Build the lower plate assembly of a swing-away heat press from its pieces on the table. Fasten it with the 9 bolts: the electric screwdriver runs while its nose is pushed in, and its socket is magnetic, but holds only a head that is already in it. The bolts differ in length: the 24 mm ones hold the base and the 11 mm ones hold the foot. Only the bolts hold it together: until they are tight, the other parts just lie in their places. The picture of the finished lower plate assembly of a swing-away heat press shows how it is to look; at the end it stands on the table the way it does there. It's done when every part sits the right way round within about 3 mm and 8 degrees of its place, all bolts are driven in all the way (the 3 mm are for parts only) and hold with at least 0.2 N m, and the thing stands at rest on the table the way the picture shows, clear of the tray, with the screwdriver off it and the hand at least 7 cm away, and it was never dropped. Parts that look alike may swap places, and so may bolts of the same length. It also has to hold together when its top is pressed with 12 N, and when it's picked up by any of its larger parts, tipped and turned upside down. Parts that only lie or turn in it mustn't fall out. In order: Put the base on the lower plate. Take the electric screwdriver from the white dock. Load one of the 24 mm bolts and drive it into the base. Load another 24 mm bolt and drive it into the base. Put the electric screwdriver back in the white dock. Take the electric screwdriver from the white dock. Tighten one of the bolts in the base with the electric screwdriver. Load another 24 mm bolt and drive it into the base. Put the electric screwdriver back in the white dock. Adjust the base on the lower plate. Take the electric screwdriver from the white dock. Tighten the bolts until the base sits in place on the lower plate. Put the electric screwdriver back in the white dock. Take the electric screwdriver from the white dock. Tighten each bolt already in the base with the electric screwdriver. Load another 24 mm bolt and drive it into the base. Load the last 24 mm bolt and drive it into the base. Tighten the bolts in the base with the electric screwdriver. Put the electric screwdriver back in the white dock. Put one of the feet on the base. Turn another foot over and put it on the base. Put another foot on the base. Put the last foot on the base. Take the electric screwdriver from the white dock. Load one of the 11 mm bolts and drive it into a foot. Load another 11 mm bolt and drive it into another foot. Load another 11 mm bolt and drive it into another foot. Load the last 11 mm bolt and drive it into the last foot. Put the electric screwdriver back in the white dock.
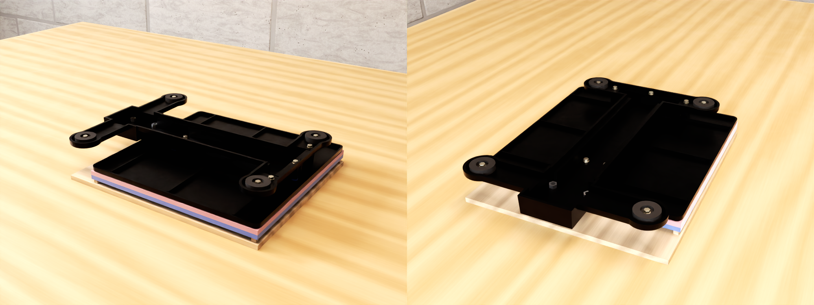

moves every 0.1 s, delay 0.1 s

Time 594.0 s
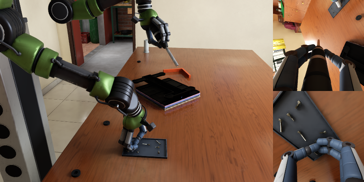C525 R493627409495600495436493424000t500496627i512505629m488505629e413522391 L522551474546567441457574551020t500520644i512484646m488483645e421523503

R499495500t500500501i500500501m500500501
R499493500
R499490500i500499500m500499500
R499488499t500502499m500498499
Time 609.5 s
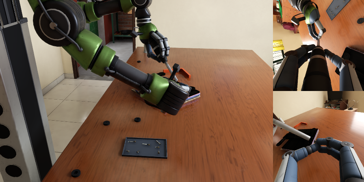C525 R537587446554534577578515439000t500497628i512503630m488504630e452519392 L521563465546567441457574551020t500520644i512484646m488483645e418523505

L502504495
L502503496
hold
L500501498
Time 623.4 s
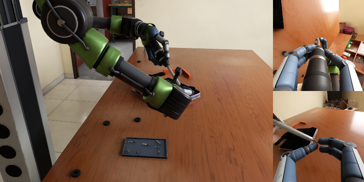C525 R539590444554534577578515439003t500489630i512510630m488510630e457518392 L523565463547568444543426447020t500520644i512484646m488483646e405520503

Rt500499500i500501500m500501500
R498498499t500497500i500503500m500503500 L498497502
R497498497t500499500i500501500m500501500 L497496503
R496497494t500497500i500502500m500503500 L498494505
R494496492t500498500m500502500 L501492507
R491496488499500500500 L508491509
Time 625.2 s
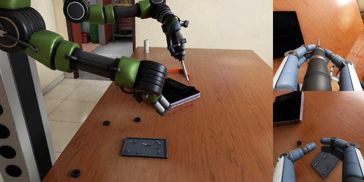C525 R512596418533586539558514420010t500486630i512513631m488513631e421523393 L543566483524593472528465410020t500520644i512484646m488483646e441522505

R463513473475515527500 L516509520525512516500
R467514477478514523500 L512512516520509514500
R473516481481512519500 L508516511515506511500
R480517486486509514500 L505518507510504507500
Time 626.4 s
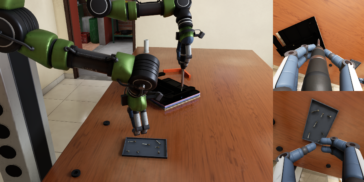C525 R496607406500600500534500406010t500486630i512513631m488513631e421523393 L549578491501600502517501401020t500520644i512484646m488483646e459518504

hold
hold
hold
hold
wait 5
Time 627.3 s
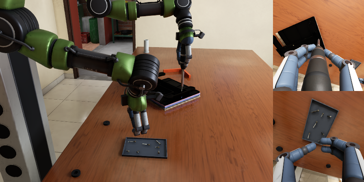C525 R496607406500600500534500406010t500486630i512513631m488513631e421523393 L549578491501600501517501401020t500520644i512484646m488483646e459518504

hold
hold
hold
hold
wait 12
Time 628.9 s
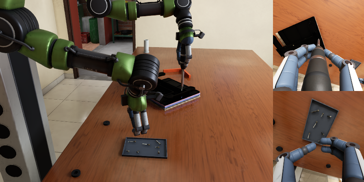C525 R496607406500600500534500406010t500486630i512513631m488513631e421523393 L549578491501600501517501401020t500520644i512484646m488483646e459518504

hold
hold
hold
hold
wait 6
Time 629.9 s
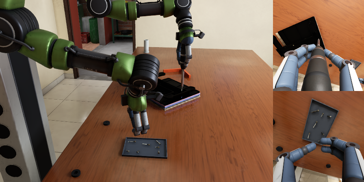C525 R496607406500600500534500406010t500486630i512513631m488513631e421523393 L549578491501600501517501401020t500520644i512484646m488483646e459518504

hold
hold
hold
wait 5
L499500500
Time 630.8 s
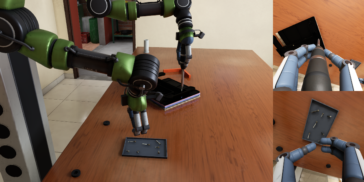C525 R496607406500600500534500406010t500486630i512513631m488513631e421523393 L549578491501600501517501401020t500520644i512484646m488483646e459518504

L498502499
L498504499
L498504499
L498503499
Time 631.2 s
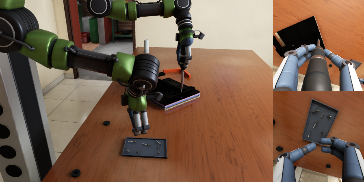C525 R496607406500600500534500406010t500486630i512513631m488513631e421523393 L548579491501600501517501401020t500520644i512484646m488483646e459518504

L499502500
L500501500
L500501500
L499500501
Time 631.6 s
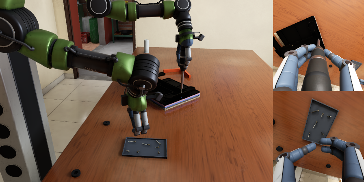C525 R496607406500600500534500406010t500486630i512513631m488513631e421523393 L549581491501600501517501401020t500520644i512484646m488483646e459518504

hold
L497499500
hold
L498498498
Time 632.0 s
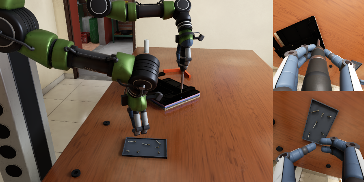C525 R496607406500600500534500406010t500486630i512513631m488513631e421523393 L548581491501600501517501401020t500520644i512484646m488483646e459518504

L500498499
hold
hold
L499499501
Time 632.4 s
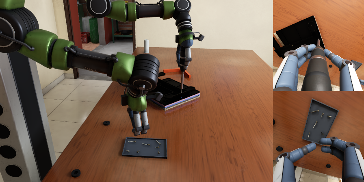C525 R496607406500600500534500406010t500486630i512513631m488513631e421523393 L548581491501600501517501401020t500520644i512484646m488483646e459518504

hold
L498499500
hold
hold
L499499499
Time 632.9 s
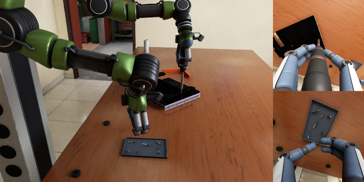C525 R496607406500600500534500406010t500486630i512513631m488513631e421523393 L548581491501600501517501401020t500520644i512484646m488483646e458518504

L500499499
L500499500
L500499501
hold
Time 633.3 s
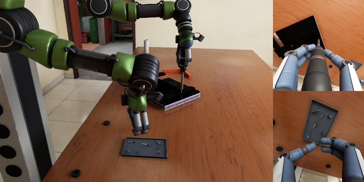C525 R496607406500600500534500406010t500486630i512513631m488513631e421523393 L549581491501600502517501401020t500520644i512484646m488483646e459518504

L498499501
hold
L498500500
L499501500
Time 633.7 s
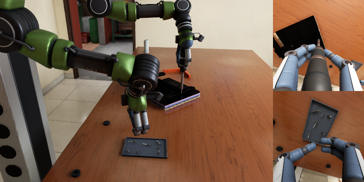C525 R496607406500600500534500406010t500486630i512513631m488513631e421523393 L548581491501600501517501401020t500520644i512484646m488483646e459518504

L499502500
hold
L499501499
hold
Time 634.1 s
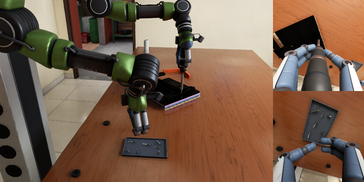C525 R496607406500600500534500406010t500486630i512513631m488513631e421523393 L548582491501600501517501401020t500520644i512484646m488483646e459518504

hold
hold
hold
hold
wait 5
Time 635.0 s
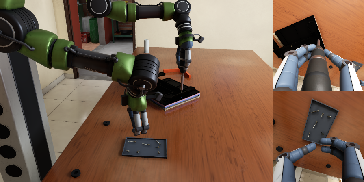C525 R496607406500600500534500406010t500486630i512513631m488513631e421523393 L548583491501600501517501401020t500520644i512484646m488483646e459518504

hold
hold
hold
hold
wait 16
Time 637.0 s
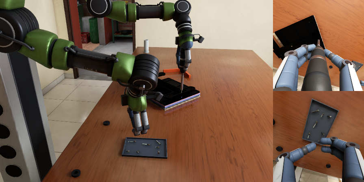C525 R496607406500600500534500406010t500486630i512513631m488513631e421523393 L548583491501600501517501401020t500520644i512484646m488483646e459518504

hold
hold
hold
hold
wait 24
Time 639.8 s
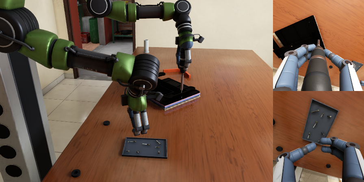C525 R496607406500600500534500406010t500486630i512513631m488513631e421523393 L548583491501600501517501401020t500520644i512484646m488483646e459518504

hold
hold
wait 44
L498500500
L498502500
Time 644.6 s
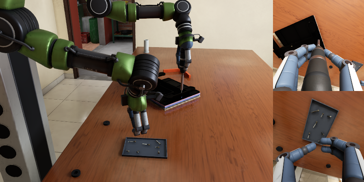C525 R496607406500600500534500406010t500486630i512513631m488513631e421523393 L548583491501600501517501401020t500520644i512484646m488483646e459518504

L498504500
L498505500
L498506500
L498506500
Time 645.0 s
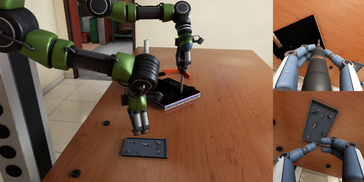C525 R496607406500600500534500406010t500486630i512513631m488513631e421523393 L548585491501600501517501401019t500520644i512484646m488483646e459518504

L498506500
L498506500
L498506500
Lm500525488
